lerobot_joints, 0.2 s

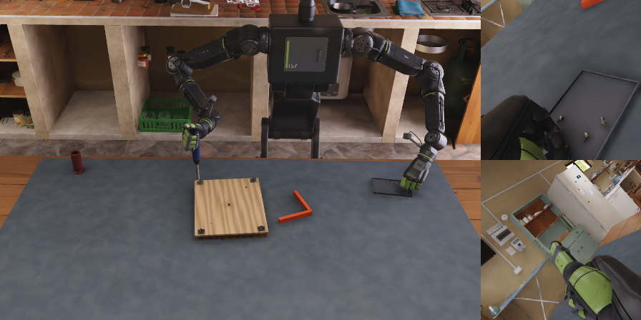R joints -21 66 -16 118 121 56 17, 462 -395 253, 94 33 -5, 34 -93 16, 0, tips 65 95 80, 22 43 68, 5 42 71, -11 40 72, -29 44 71. L joints 6 69 -38 83 117 -34 -62, 377 397 -2, -5 -13 -99, -79 61 -4, 0, tips 18 -39 105, 19 -53 107, 7 -44 70, -10 -41 63, -21 -39 57. Torso joints 473. Base. Camera 1916 -252 1201, -82 0 -57, 0 100 1
{"right_j1.pos": -21.0, "right_j2.pos": 65.9, "right_j3.pos": -15.9, "right_j4.pos": 118.3, "right_j5.pos": 121.1, "right_j6.pos": 55.6, "right_j7.pos": 17.2, "right_grip.pos": 0, "right_thumb_x.pos": 65.0, "right_thumb_y.pos": 95.1, "right_thumb_z.pos": 80.1, "right_index_x.pos": 22.3, "right_index_y.pos": 43.4, "right_index_z.pos": 68.1, "right_middle_x.pos": 5.0, "right_middle_y.pos": 42.1, "right_middle_z.pos": 71.3, "right_ring_x.pos": -11.2, "right_ring_y.pos": 39.9, "right_ring_z.pos": 72.2, "right_little_x.pos": -28.9, "right_little_y.pos": 44.2, "right_little_z.pos": 70.6, "left_j1.pos": 5.9, "left_j2.pos": 68.9, "left_j3.pos": -38.3, "left_j4.pos": 82.9, "left_j5.pos": 116.8, "left_j6.pos": -34.3, "left_j7.pos": -62.1, "left_grip.pos": 0, "left_thumb_x.pos": 18.1, "left_thumb_y.pos": -39.1, "left_thumb_z.pos": 105.4, "left_index_x.pos": 19.3, "left_index_y.pos": -52.8, "left_index_z.pos": 107.5, "left_middle_x.pos": 6.6, "left_middle_y.pos": -43.7, "left_middle_z.pos": 70.3, "left_ring_x.pos": -10.0, "left_ring_y.pos": -40.6, "left_ring_z.pos": 63.0, "left_little_x.pos": -21.3, "left_little_y.pos": -39.4, "left_little_z.pos": 56.9, "t1.pos": 473.5, "forward.pos": 0.0, "left.pos": 0.0, "turn_left.pos": 0.0}

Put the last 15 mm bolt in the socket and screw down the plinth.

{"right_j1.pos": -21.1, "right_j2.pos": 66.3, "right_j3.pos": -15.8, "right_j4.pos": 118.6, "right_j5.pos": 121.7, "right_j6.pos": 55.6, "right_j7.pos": 16.8, "right_grip.pos": 0, "right_thumb_x.pos": 64.4, "right_thumb_y.pos": 95.4, "right_thumb_z.pos": 79.3, "right_index_x.pos": 22.3, "right_index_y.pos": 44.1, "right_index_z.pos": 64.6, "right_middle_x.pos": 5.0, "right_middle_y.pos": 42.7, "right_middle_z.pos": 66.7, "right_ring_x.pos": -11.3, "right_ring_y.pos": 40.2, "right_ring_z.pos": 67.5, "right_little_x.pos": -28.9, "right_little_y.pos": 43.9, "right_little_z.pos": 68.8, "left_j1.pos": 5.7, "left_j2.pos": 69.0, "left_j3.pos": -38.3, "left_j4.pos": 83.1, "left_j5.pos": 116.8, "left_j6.pos": -34.2, "left_j7.pos": -62.0, "left_grip.pos": 0, "left_thumb_x.pos": 18.5, "left_thumb_y.pos": -39.2, "left_thumb_z.pos": 105.5, "left_index_x.pos": 19.3, "left_index_y.pos": -52.2, "left_index_z.pos": 107.3, "left_middle_x.pos": 6.6, "left_middle_y.pos": -43.7, "left_middle_z.pos": 69.9, "left_ring_x.pos": -10.1, "left_ring_y.pos": -40.8, "left_ring_z.pos": 63.1, "left_little_x.pos": -21.0, "left_little_y.pos": -39.3, "left_little_z.pos": 56.8, "t1.pos": 473.5, "forward.pos": -0.1, "left.pos": 0.0, "turn_left.pos": 0.0}
